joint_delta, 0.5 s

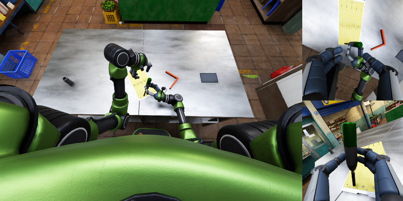R joints -10 -9 85 107 -82 2, 472 48 874, 63 78 0, 71 -58 -39, 23, tips 0 -23 144, 12 17 146, -12 17 146. L joints -13 12 140 29 -108 151, 462 78 1054, 19 -5 -98, 49 -86 14, 49, tips 0 34 146, 12 -32 146, -12 -33 147. Torso joints 597. Base. Camera 88 3 1577, 36 2 -93, 6 -100 0

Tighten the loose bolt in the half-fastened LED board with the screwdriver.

R507504507502497521485t500520492i500482493m500484494 L499544526500494504499t500499499i500500500m500500500
